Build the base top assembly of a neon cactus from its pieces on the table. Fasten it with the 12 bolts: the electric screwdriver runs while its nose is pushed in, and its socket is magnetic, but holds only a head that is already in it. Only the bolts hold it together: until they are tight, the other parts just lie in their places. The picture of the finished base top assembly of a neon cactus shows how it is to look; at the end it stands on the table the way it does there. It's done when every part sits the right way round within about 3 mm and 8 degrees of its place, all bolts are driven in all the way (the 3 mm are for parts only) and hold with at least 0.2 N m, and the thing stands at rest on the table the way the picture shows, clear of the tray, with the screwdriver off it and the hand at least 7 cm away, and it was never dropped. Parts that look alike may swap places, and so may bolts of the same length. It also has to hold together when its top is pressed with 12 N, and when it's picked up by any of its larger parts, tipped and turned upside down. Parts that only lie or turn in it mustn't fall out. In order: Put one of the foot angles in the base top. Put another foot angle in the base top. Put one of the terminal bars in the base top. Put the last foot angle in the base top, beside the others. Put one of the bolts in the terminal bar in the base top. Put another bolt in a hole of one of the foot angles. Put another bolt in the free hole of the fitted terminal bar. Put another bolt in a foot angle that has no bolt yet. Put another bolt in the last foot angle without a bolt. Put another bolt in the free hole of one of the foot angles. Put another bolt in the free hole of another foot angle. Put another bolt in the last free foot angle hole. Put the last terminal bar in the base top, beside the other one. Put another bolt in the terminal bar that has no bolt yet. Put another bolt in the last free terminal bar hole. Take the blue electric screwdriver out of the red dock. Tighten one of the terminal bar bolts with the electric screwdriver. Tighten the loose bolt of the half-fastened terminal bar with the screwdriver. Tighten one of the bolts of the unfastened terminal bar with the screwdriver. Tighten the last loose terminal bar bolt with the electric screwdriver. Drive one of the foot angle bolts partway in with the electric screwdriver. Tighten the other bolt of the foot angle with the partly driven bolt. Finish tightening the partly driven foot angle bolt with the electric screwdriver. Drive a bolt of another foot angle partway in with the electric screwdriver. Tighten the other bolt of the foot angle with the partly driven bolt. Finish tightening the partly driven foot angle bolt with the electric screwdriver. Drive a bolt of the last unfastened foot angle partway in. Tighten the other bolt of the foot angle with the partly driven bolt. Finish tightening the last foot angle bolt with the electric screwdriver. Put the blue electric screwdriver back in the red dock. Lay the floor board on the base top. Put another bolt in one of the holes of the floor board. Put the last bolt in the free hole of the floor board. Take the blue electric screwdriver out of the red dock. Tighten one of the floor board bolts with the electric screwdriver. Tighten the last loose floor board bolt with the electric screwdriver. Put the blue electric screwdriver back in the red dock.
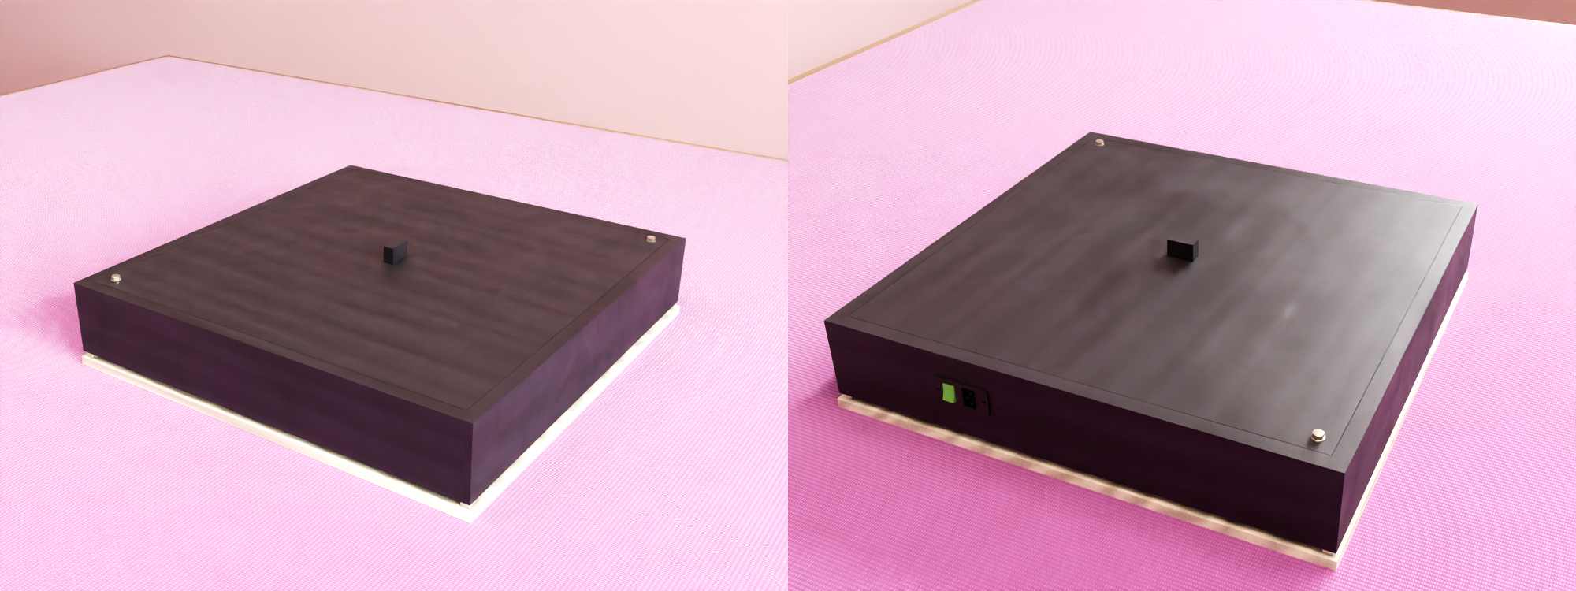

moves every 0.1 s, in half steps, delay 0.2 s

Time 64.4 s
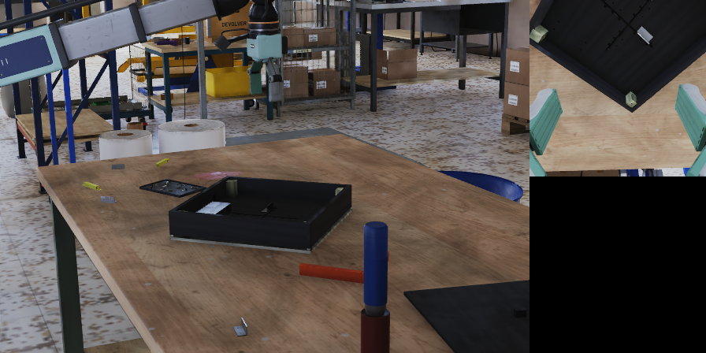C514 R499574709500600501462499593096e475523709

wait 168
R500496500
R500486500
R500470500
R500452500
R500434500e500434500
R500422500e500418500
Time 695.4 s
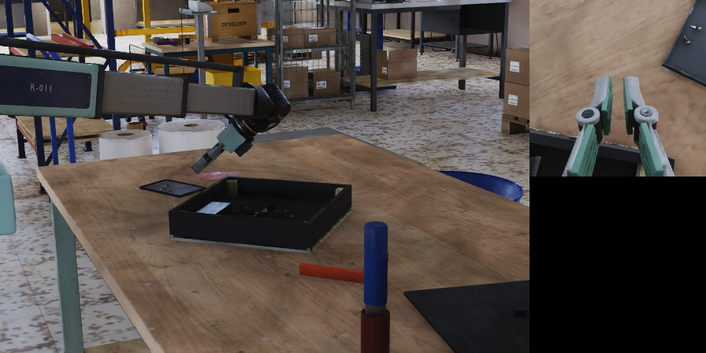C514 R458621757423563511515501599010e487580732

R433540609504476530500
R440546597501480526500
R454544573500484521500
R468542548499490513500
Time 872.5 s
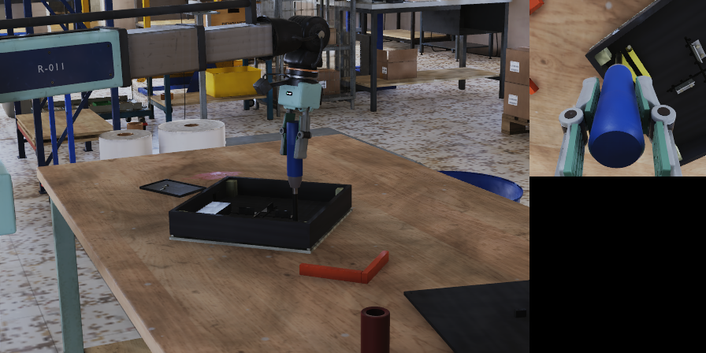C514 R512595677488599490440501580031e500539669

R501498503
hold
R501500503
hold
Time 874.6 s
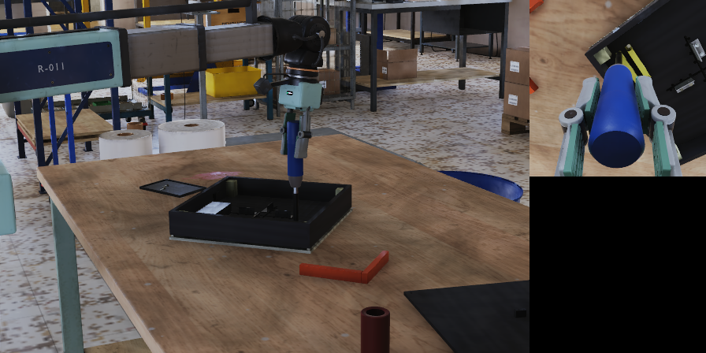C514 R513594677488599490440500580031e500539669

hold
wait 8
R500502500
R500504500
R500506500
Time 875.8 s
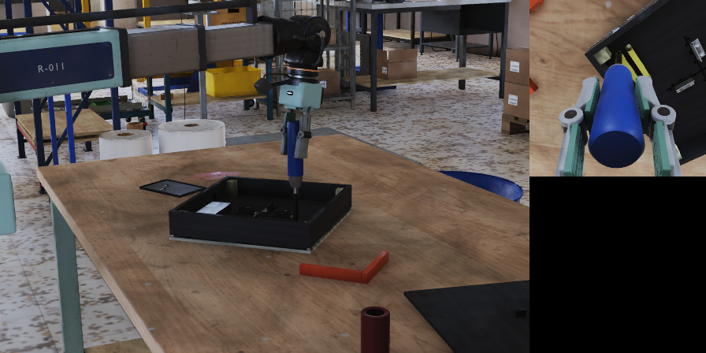C514 R513594677487599490440500580031e500539669

hold
R502508501
hold
hold
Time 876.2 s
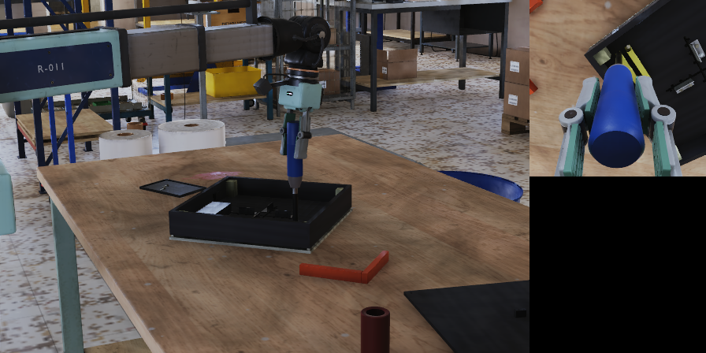C514 R513595677487599490440500580031e500539669

hold
R503506499
R503508499
hold
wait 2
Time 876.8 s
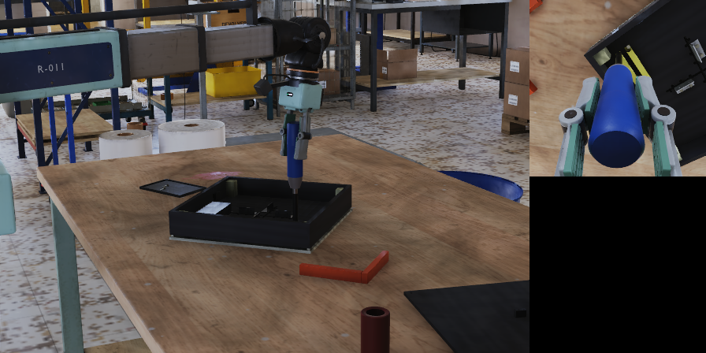C514 R513595677487599490440500580031e500539669

R502508501
hold
hold
hold
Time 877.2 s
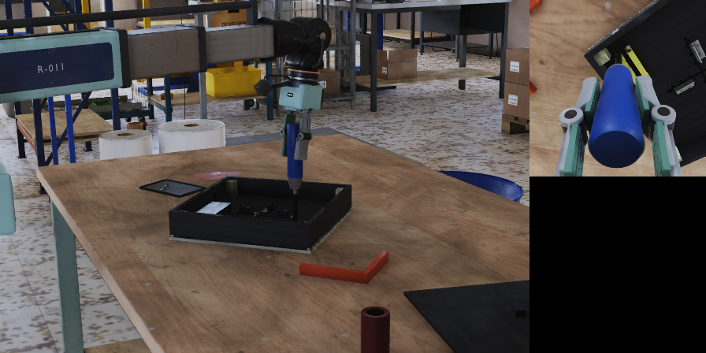C514 R513595677487599490440500580031e500540669

hold
hold
hold
hold
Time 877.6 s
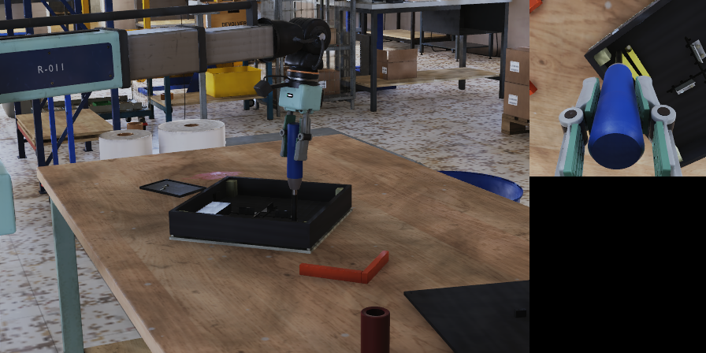C514 R513596677487599490440500580031e500540669

hold
hold
hold
hold
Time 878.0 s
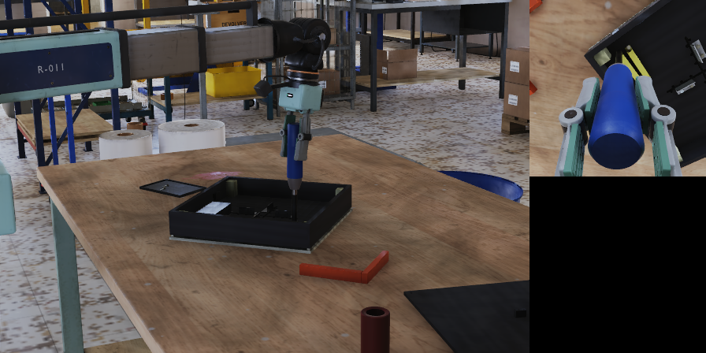C514 R513596677487599490440500580031e500540669

hold
hold
hold
hold
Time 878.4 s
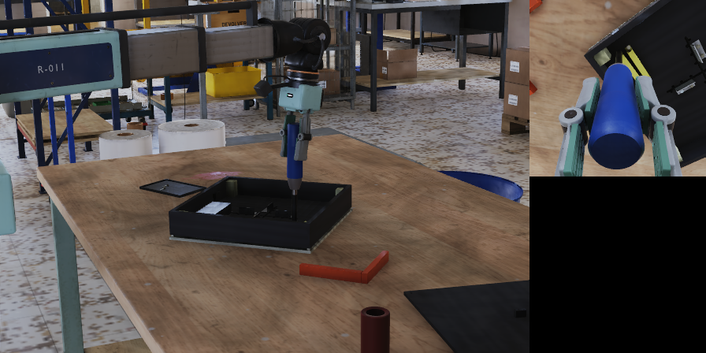C514 R513596677487599490440500580031e500540669

hold
hold
hold
hold
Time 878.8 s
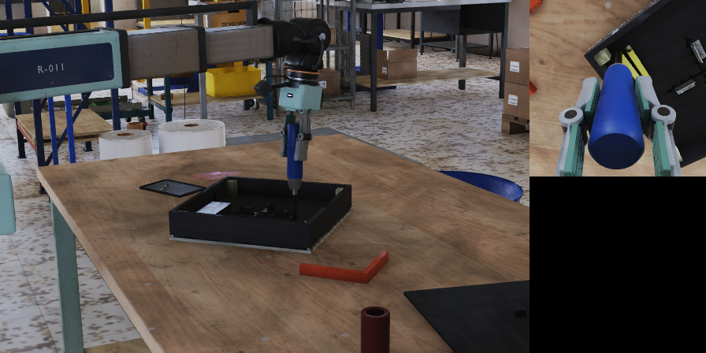C514 R513596677487599490440500580031e500540669

hold
hold
hold
hold
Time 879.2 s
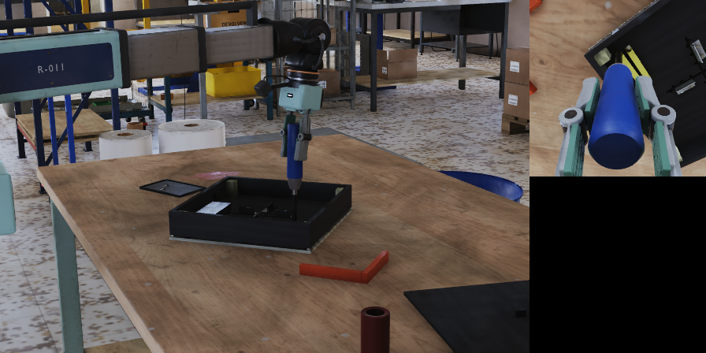C514 R513596677487599490440500580031e500540669

hold
hold
hold
hold
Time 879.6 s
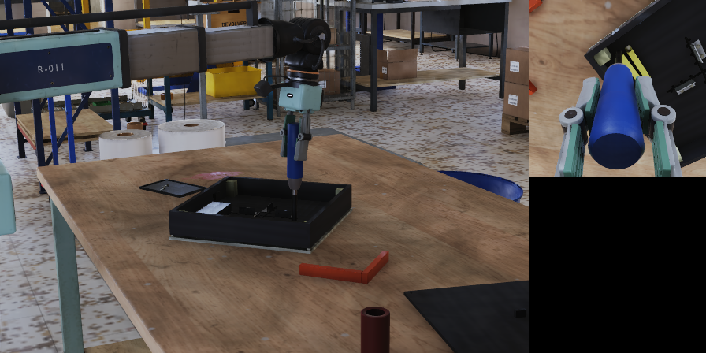C514 R513596677487599490440500580031e500540669

hold
hold
hold
hold
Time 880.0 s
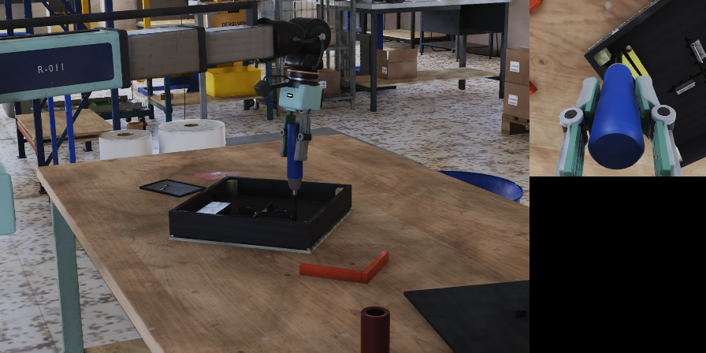C514 R513596677487599490440500580031e500540669

hold
hold
hold
hold
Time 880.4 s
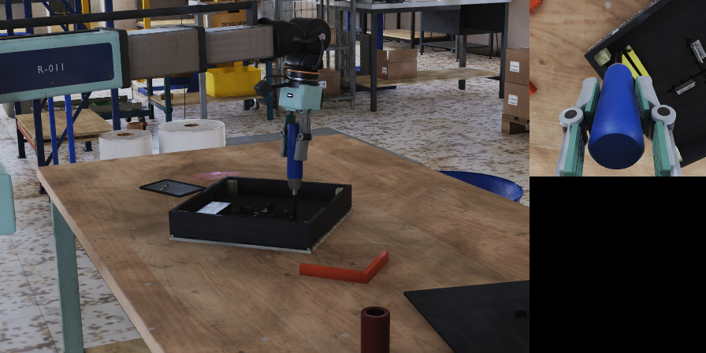C514 R513596677487599490440500580031e500540669

hold
hold
hold
hold
